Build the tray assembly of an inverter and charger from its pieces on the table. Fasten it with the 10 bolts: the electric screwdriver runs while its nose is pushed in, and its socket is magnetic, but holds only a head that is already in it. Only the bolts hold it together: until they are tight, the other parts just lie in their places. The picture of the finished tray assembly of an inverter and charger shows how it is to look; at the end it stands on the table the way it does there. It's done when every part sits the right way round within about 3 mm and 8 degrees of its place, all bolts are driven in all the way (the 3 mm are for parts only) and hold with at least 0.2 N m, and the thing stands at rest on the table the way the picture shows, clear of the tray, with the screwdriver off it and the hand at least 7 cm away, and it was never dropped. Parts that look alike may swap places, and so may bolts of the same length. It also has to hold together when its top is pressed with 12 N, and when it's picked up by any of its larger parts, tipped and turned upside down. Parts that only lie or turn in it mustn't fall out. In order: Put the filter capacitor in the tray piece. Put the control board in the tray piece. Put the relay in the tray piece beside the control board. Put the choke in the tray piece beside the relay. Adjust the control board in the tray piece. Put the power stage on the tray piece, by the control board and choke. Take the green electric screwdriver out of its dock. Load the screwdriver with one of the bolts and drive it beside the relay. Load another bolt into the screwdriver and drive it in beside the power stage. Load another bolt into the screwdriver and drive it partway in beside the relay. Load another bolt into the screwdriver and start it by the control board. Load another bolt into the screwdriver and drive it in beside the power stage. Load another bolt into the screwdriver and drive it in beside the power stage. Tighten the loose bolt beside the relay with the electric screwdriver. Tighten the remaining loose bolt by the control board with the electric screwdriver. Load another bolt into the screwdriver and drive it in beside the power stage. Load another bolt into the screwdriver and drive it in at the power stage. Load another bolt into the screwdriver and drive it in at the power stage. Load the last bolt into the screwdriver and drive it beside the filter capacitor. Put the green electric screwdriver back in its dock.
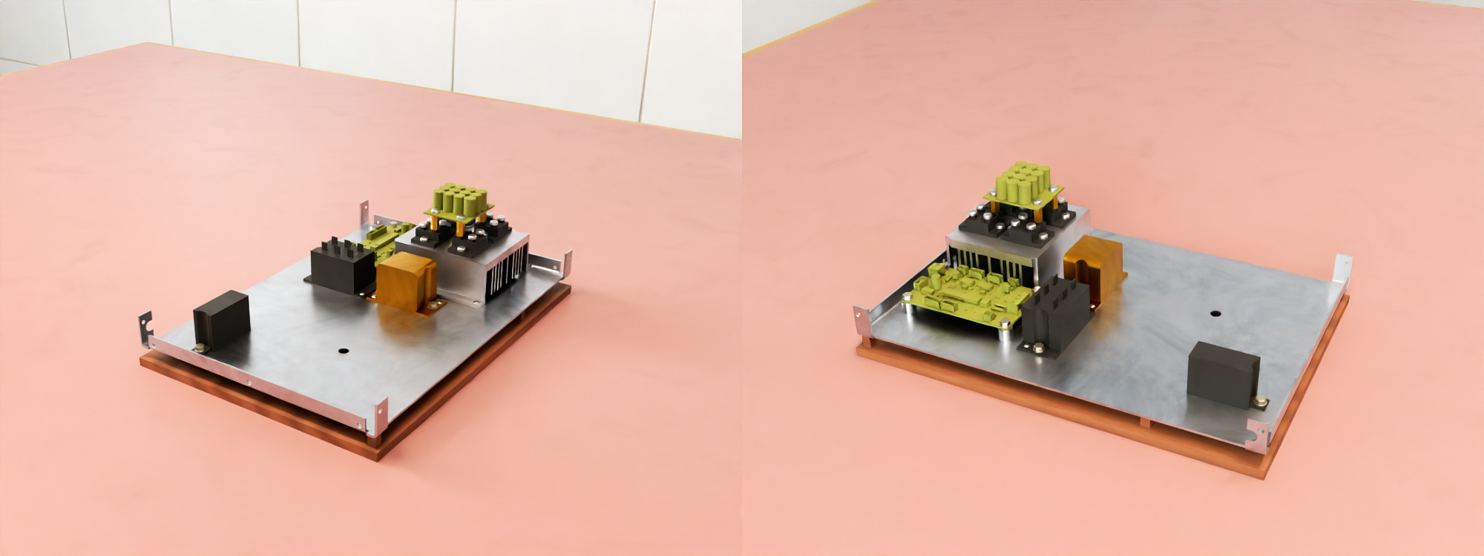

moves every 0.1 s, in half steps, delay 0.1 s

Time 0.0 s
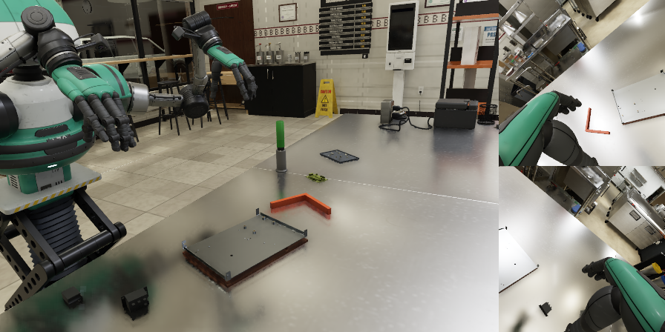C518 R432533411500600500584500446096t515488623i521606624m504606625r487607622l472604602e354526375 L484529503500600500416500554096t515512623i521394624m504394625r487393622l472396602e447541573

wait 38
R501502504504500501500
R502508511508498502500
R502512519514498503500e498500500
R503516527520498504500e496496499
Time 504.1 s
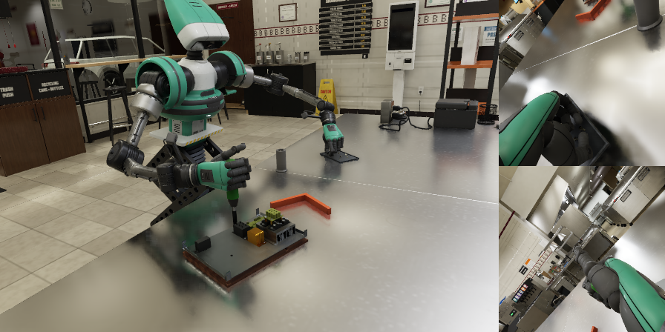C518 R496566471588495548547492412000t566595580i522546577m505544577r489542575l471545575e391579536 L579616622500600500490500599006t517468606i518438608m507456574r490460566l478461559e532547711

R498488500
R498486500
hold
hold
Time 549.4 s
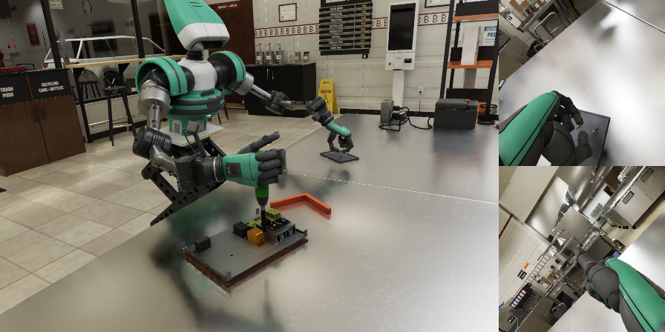C518 R514555446588494548547491412000t566595580i522546577m505544577r489542575l471545575e420564518 L588609608500600500407500536003t517466606i518440608m506456574r490460566l479461560e529567695

hold
hold
hold
hold
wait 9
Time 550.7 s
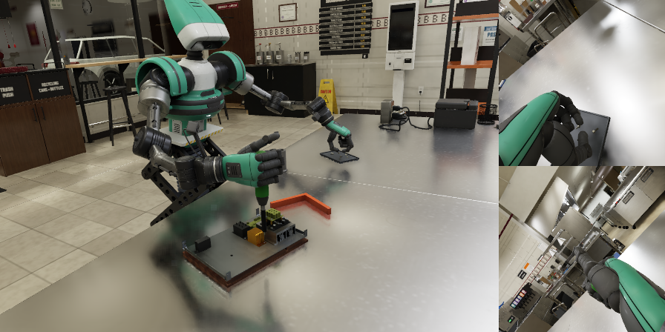C518 R514555446588494548547491412000t566595580i522546577m505544577r489542575l471545575e420564518 L588609608500600500407500536003t517466606i518440608m506456574r490460566l479461560e529567695

hold
hold
hold
hold
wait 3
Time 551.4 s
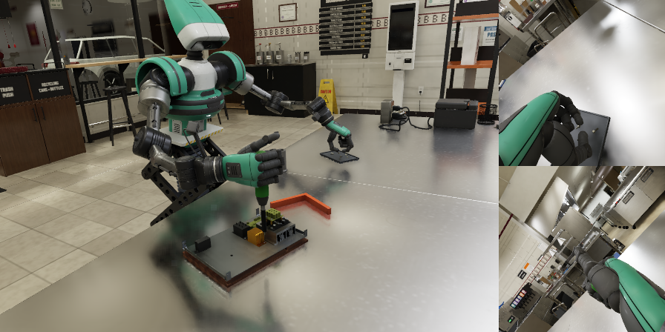C518 R514555446588494548547491412000t566595580i522546577m505544577r489542575l471545575e420564518 L588609608500600500407500536003t517466606i518440608m506456574r490460566l479461560e529567695

hold
hold
hold
hold
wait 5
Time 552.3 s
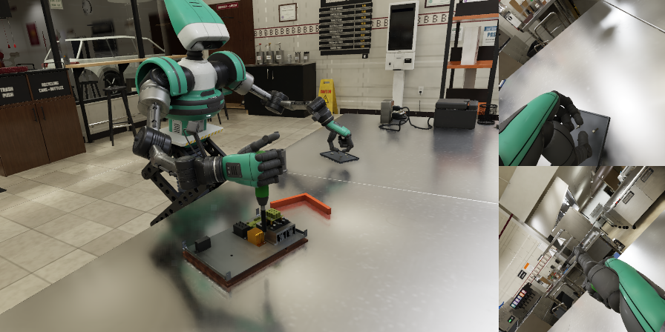C518 R514555446588494548547491412000t566595580i522546577m505544577r489542575l471545575e420564518 L588609608500600500407500536003t517466606i518440608m506456574r490460566l479461560e529567695

hold
hold
hold
hold
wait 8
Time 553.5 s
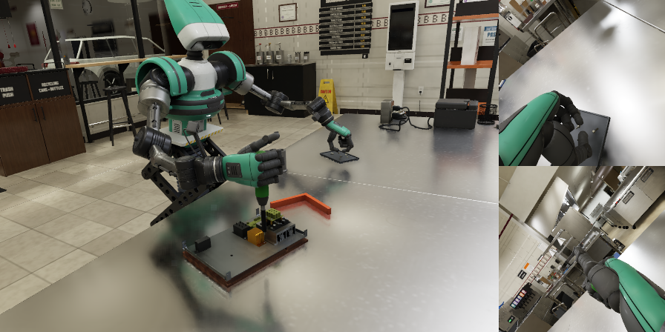C518 R514555446588494548547491412000t566595580i522546577m505544577r489542575l471545575e420564518 L588609608500600500407500536003t517466606i518440608m506456574r490460566l479461560e529567695

hold
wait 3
R499498504
R498500508
R498502510
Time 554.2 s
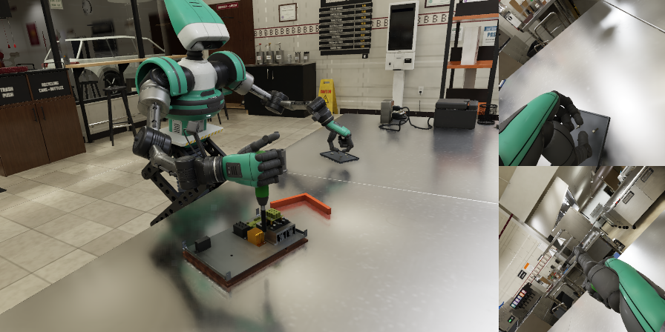C518 R514555446588494548547491412000t566595580i522546577m505544577r489542575l471545575e419565518 L588609608500600500407500536003t517466606i518440608m506456574r490460566l479461560e529567695

R496502511
R496502511
R496502511
R498502512498500500500e485506503
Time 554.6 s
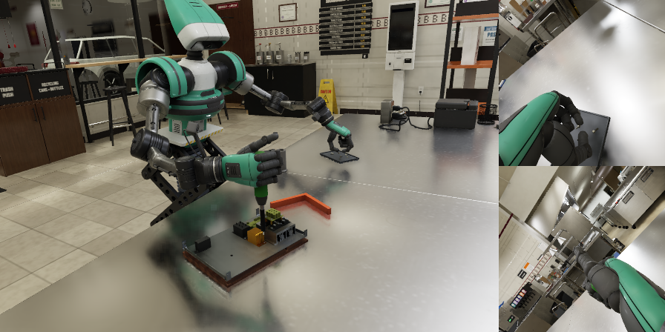C518 R514556448588494548547491412000t566595580i522546577m505544577r489542575l471545575e417567519 L588609608500600500407500536003t517466606i518440608m506456574r490460566l479461560e529567695

R498504512
R498502512
R496502511
R498502512
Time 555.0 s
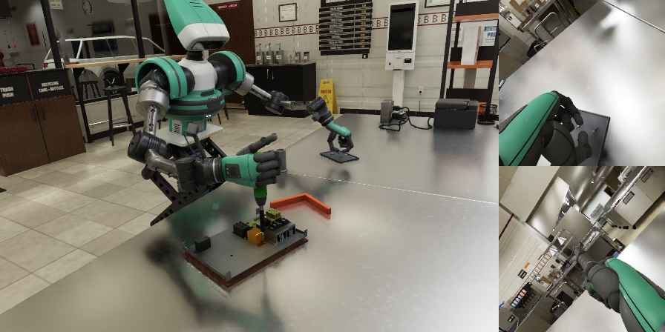C518 R513557451588494548547490412000t566595580i522546577m505544577r489542575l471545575e414569520 L588609608500600500407500536003t517466606i518440608m506456574r490460566l479461560e530567695

R498502512
R498502510
R499508504
R500510502
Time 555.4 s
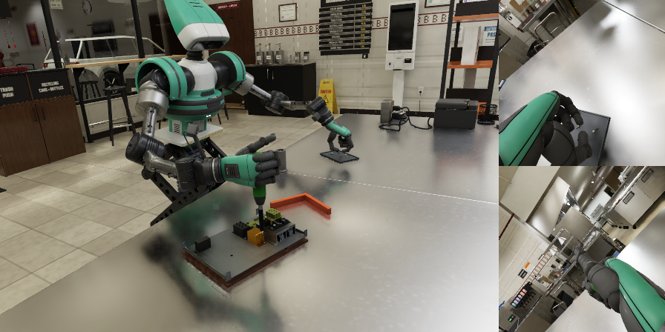C518 R513558453588494548547491412000t566595580i522546577m505544577r489542575l471545575e413570521 L588609608500600500407500536003t517466606i518440608m506456574r490460566l479461560e530567695

R500508500
R500510502
R500510502
R500510502
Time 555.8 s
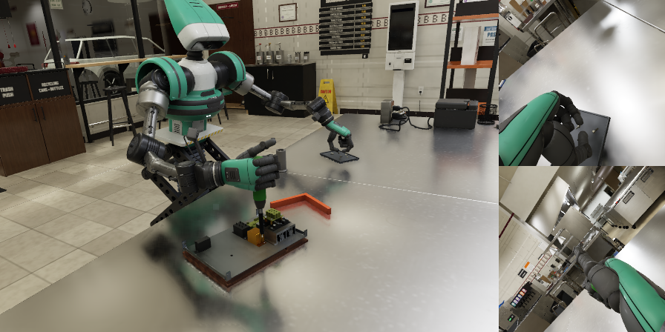C518 R513561453588494548547491412000t566595580i522546577m505544577r489542575l471545575e414571522 L588609608500600500407500536003t517466606i518440608m506456574r490460566l479461560e530567695

R498508502498500502500
R498510502
R498510502
R497508504
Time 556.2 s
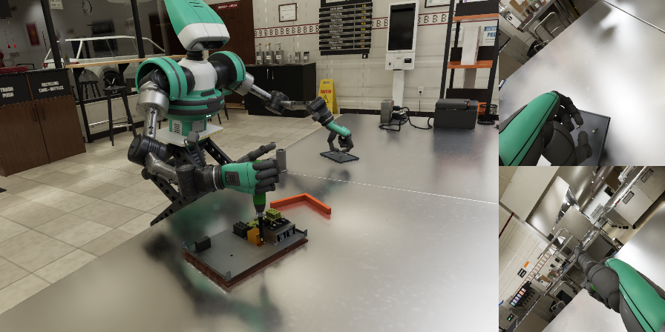C518 R512563453588495548547490412000t566595580i522546577m505544577r489542575l471545575e414571522 L588609608500600500407500536003t517466606i518440608m506456574r490460566l479461560e530567695

R497506504
R498504502
R500502500
R500502500
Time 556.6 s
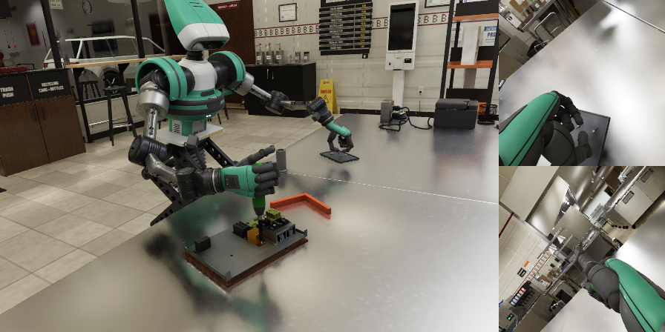C518 R512565453588495548547490412000t566595580i522546577m505544577r489542575l471545575e414572523 L588609608500600500407500536003t517466606i518440608m506456574r490460566l479461560e530567695

hold
R500502500
hold
R500502502
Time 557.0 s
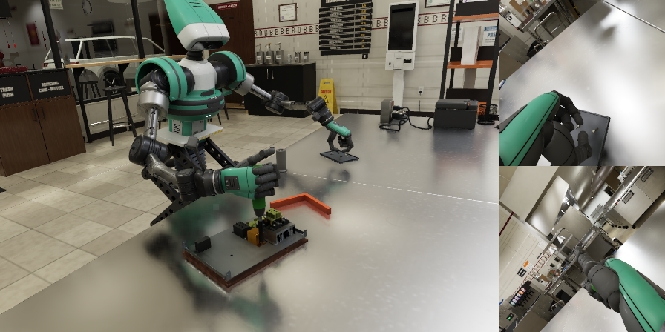C518 R512566453588495548547490412000t566595580i522546577m505544577r489542575l471545575e415572523 L588609608500600500407500536003t517466606i518440608m506456574r490460566l479461560e530567695

hold
R500502502
R500502500
R500504500
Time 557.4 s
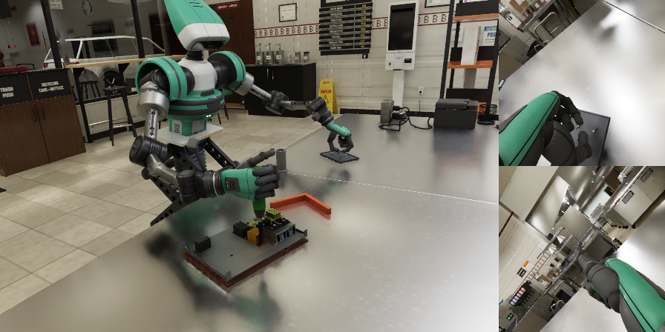C518 R512566453588495548547490412000t566595580i522546577m505544577r489542575l471545575e415572523 L588609608500600500407500536003t517466606i518440608m506456574r490460566l479461560e530567695

R500498502
hold
hold
hold
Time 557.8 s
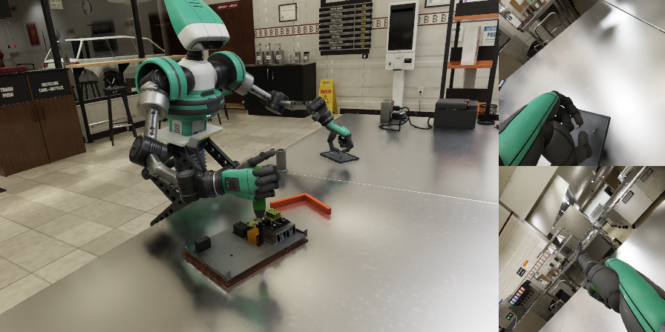C518 R512566453588495548547490412000t566595580i522546577m505544577r489542575l471545575e415572523 L588609608500600500407500536003t517466606i518440608m506456574r490460566l479461560e530567695

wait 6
R500498500
R502500500
R504500501
R500500502
hold
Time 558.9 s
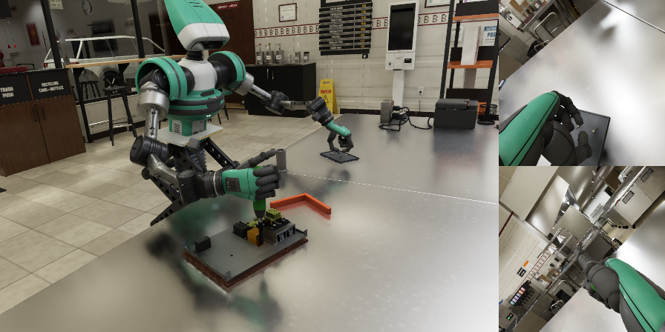C518 R513566453588495548547490412000t566595580i522546577m505544576r489542575l471545575e415572523 L588609608500600500407500536003t517466606i518440608m506456574r490460566l479461560e530567695

R496500499
hold
R500500500
hold
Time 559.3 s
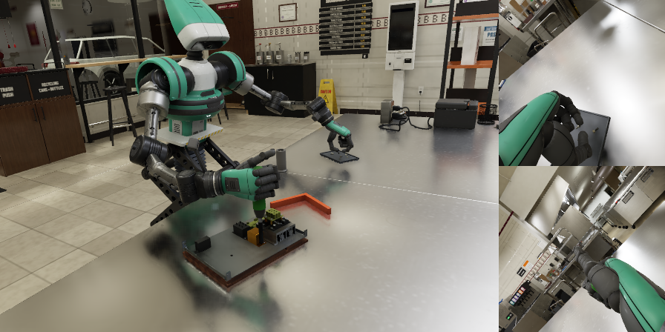C518 R512566453588495548547490412000t566595580i522546577m505544576r489542575l471545575e415572523 L588609608500600500407500536003t517466606i518440608m506456574r490460566l479461560e529567695

R501500504
hold
R500500500
R500502498
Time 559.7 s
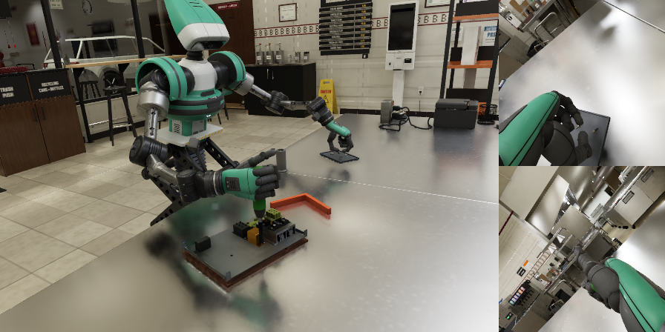C518 R512566453588496548547490413000t566595580i522546577m505544576r489542575l471545575e415572523 L588609608500600500407500536003t517466606i518440608m506456574r490460566l479461560e529567695

R500506500
R502510502
R502514502
R502514502
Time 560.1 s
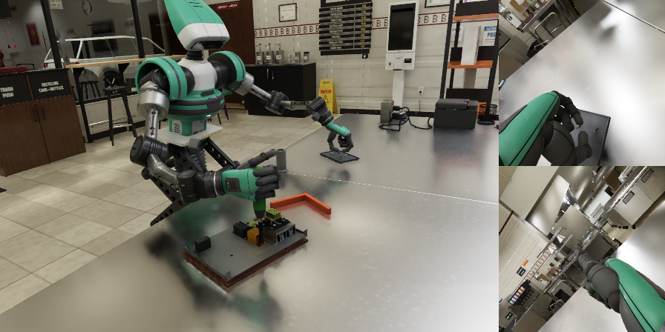C518 R513567454588496548547489413000t566595580i522546577m505544576r489542575l471545575e415573523 L588609608500600500407500536003t517466606i518440608m506456574r490460566l479461560e529567695

R500514502
hold
hold
hold
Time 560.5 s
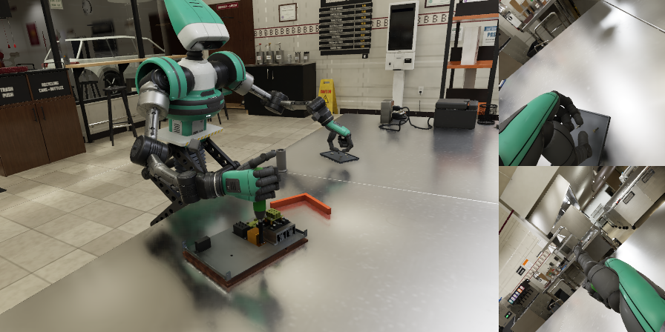C518 R513568454588497548547489413000t566595580i522546577m505544577r489542575l471545575e415573523 L588609608500600500407500536003t517466606i518440608m506456574r490460566l479461560e529567695

hold
hold
R500512500
hold
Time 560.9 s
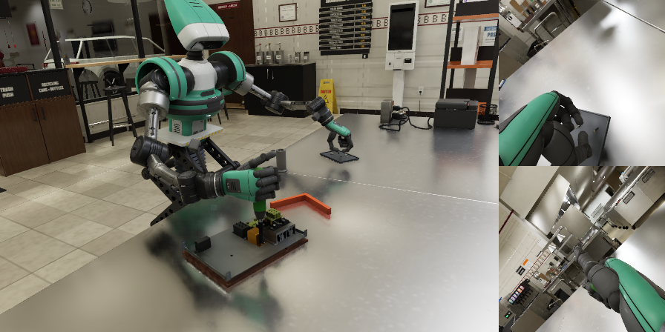C518 R513568454588497548547489413000t567595580i522546577m505544577r489542575l471545575e415573523 L588609608500600500407500536003t517466606i518440608m506456574r490460566l479461560e529567695

hold
hold
hold
hold
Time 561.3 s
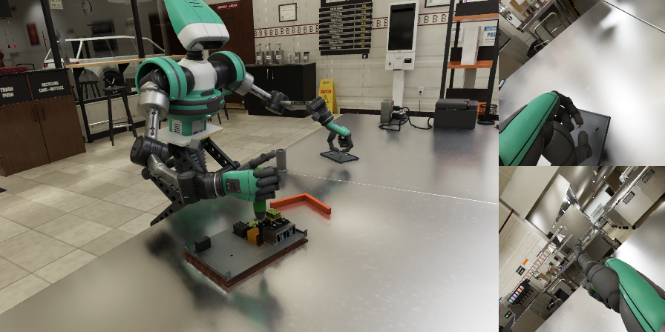C518 R513568454588497548547489413000t567595580i522546577m505544577r489542575l471545575e415573523 L588609608500600500407500536003t517466606i518440608m506456574r490460566l479461560e529567695

hold
R502512500
hold
hold
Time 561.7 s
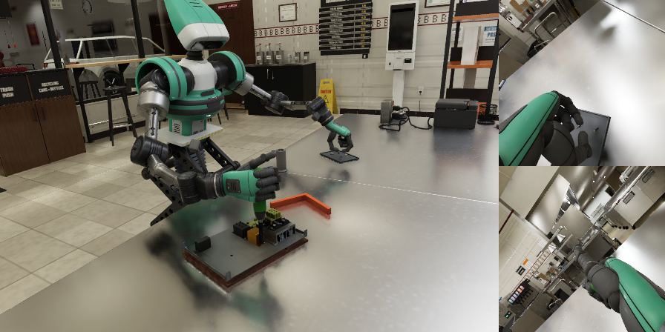C518 R513568454588497548547489413000t567595580i522546577m505544577r489542575l471545575e415573523 L588609608500600500407500536003t517466606i518440608m506456574r490460566l479461560e529567695

R500510498
hold
hold
R500512500
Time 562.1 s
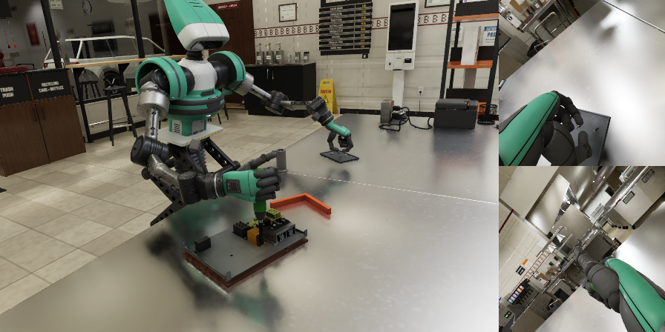C518 R513568454588497548547489413000t567595580i522546577m505544577r489542575l471545575e415573523 L588609608500600500407500536003t517466606i518440608m506456574r490460566l479461560e530567695

hold
hold
hold
hold
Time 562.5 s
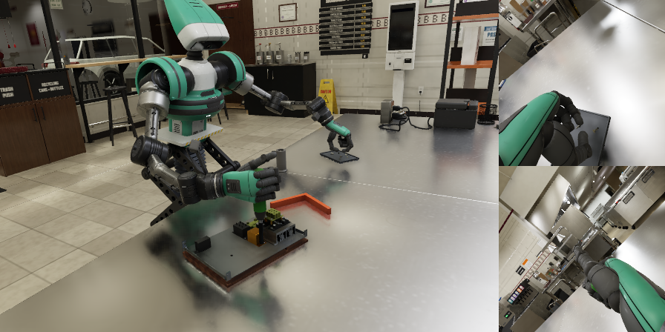C518 R513568454588497548547489413000t567595580i522546577m505544577r489542575l471545575e416573523 L588609608500600500407500536003t517466606i518440608m506456574r490460566l479461560e530567695

hold
hold
hold
R500512498
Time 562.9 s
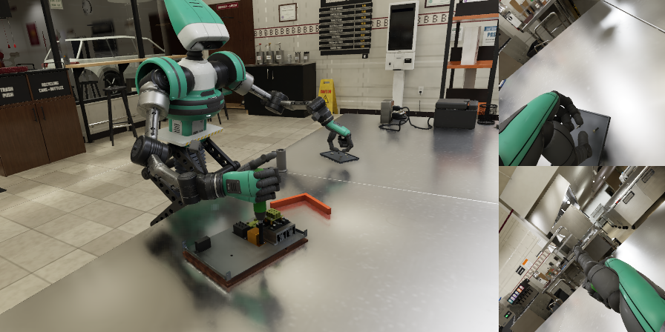C518 R513568454588497548547489413000t567595580i522546577m505544577r489542575l471545575e416573523 L588609608500600500407500536003t517466606i518440608m506456574r490460566l479461560e530567695

hold
hold
hold
hold
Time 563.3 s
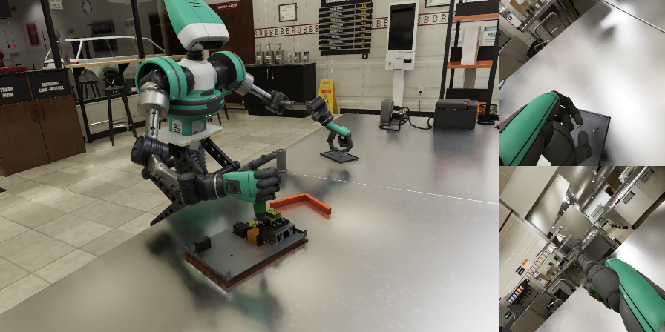C518 R513568454588497548547489413000t567595580i522546577m505544577r489542575l471545575e416573523 L588609608500600500407500536003t517466606i518440608m506456574r490460566l479461560e530567695

hold
hold
Rm500501497l500500499
R500508500r500500497
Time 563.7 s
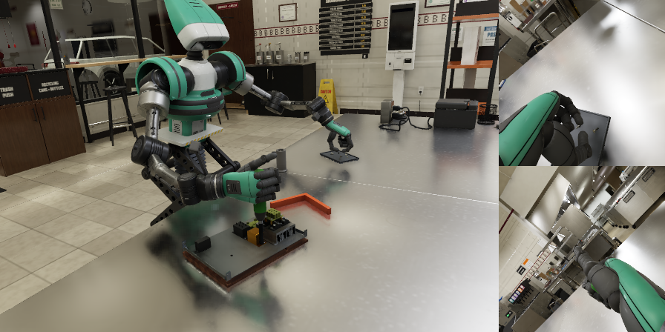C518 R513568454588497548548489413000t567594580i522546577m505544576r489542575l471545575e416573523 L588609608500600500407500536003t517466606i518440608m506456574r490460566l479461560e530567695

R498502500
R498498498
R497496495
R497494495
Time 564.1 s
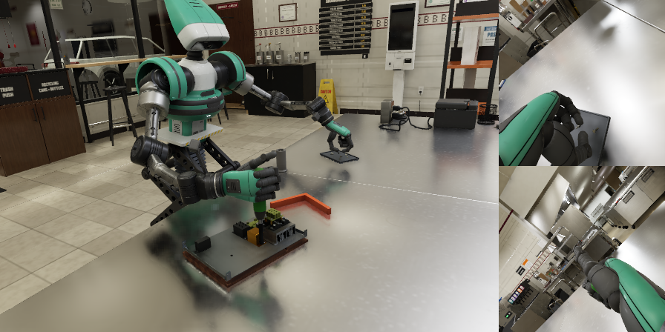C518 R513567453588496548547490413000t567594580i522546577m505544576r489542575l471545575e415572523 L588609608500600500407500536003t517466606i518440608m506456574r490460566l479461560e530567695

hold
hold
hold
hold
hold
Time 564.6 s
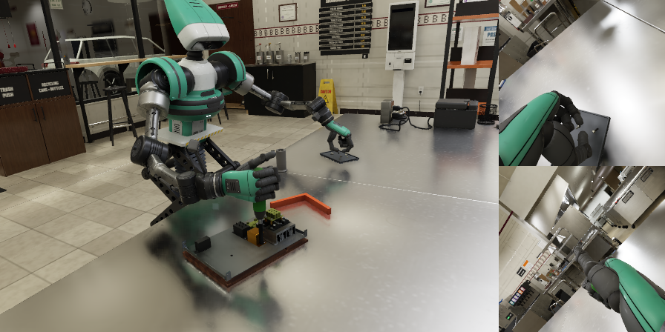C518 R512567453588495548547490412000t567595580i522546577m505544576r489542575l471545575e416573523 L588609608500600500407500536003t517466606i518440608m506456574r490460566l479461560e530567695

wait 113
R500496500 L498500500
R500492500 L499506496500504500500
R498486502 L495512493500506500500
R498480502 L494520491500510500500
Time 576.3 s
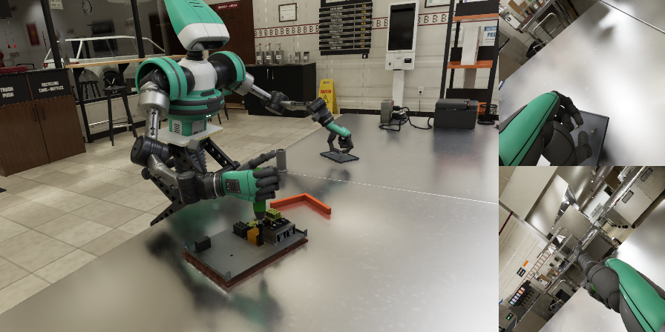C518 R512566453588495548547490412000t566595580i522546577m505544576r489542575l471545575e415573523 L587611607500600500408500538003t517466606i518440608m506456574r490460566l479461560e529567695

R500482502 L494524491500510500500
L495522493
R500496500 L496518497500504500500
L500512500
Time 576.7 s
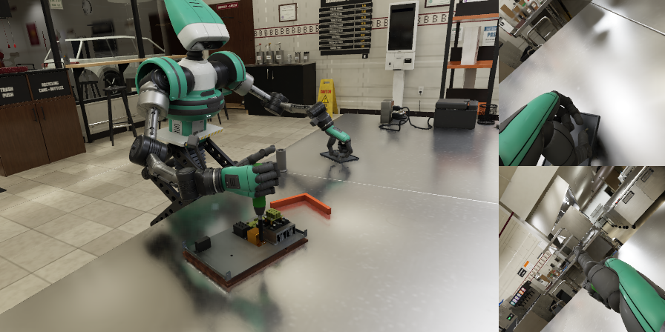C518 R512564453588495548547490412000t566595580i522546577m505544576r489542575l471545575e415572523 L586615605500600500410500543003t517466606i518440608m506456574r490460566l479461560e529569694

L500506502
L500502502
hold
hold
hold
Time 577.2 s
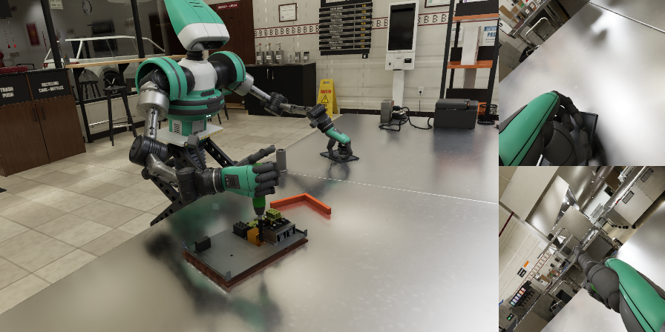C518 R512564453588495548547490412000t566595580i522546577m505544576r489542575l471545575e415572523 L587616606500600500410500543003t517466606i518440608m506456574r490460566l479461560e528569694

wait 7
L500502500
hold
L500502500
L500502500
hold
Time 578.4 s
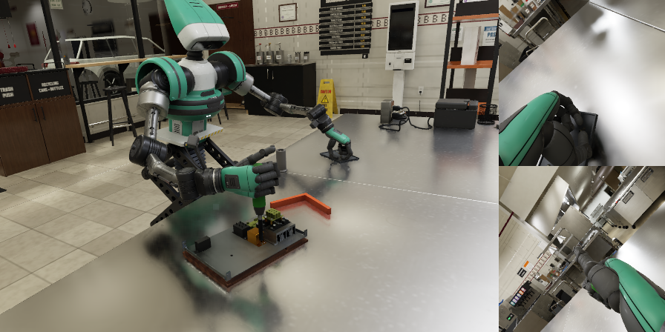C518 R512564453588495548547490412000t566595580i522546577m505544576r489542575l471545575e415572523 L587617606500600500410500543003t517466606i518440608m506456574r490460566l479461560e528569694

L498502502
hold
L500498500
L500498500
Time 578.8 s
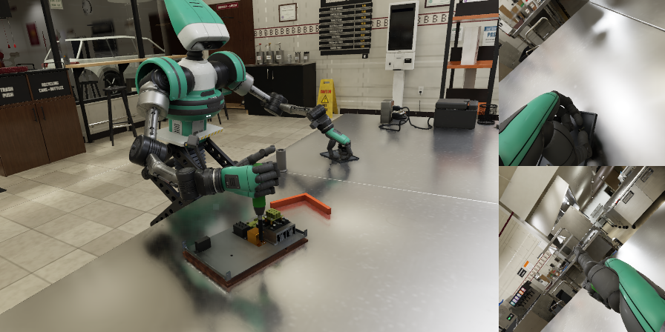C518 R512564453588495548547490412000t566595580i522546577m505544576r489542575l471545575e415572523 L587617606500600500410500543003t517466606i518440608m506456574r490460566l479461560e528569694

hold
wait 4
L498500502
Lt500498500i500502500
Lt500495500i500505500
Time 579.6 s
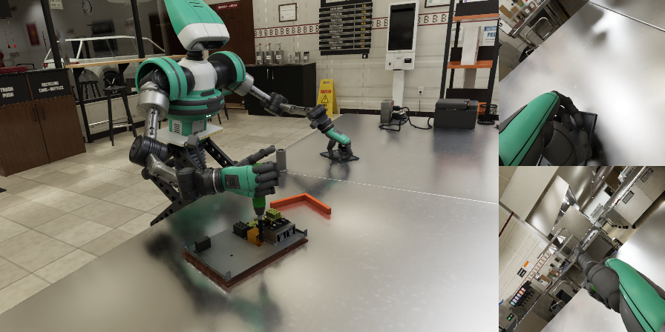C518 R512564453588495548547490412000t566595580i522546577m505544576r489542575l471545575e415572523 L586617606500600500410500543002t517466606i518440608m506456574r490460566l479461560e528569694

Li500505500
Li500505500
Li501505500
Lt500499500
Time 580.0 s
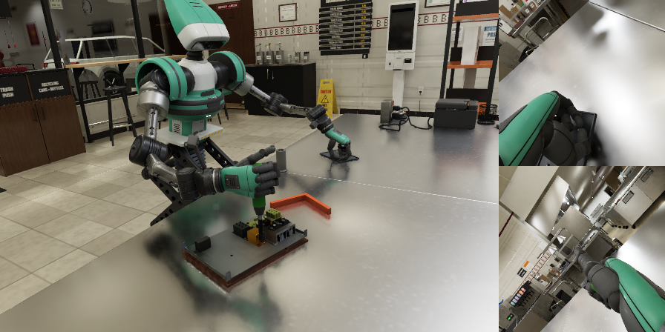C518 R512564453588495548547490412000t566595580i522546577m505544576r489542575l471545575e415572523 L586617606500600500410500543000t517461606i519447608m506457574r490460566l479461560e528569694

Lt500497500
Lt500496500
Lt500499499i500502499
L500498500t501498497i501504497m500500497r500500497l500500498
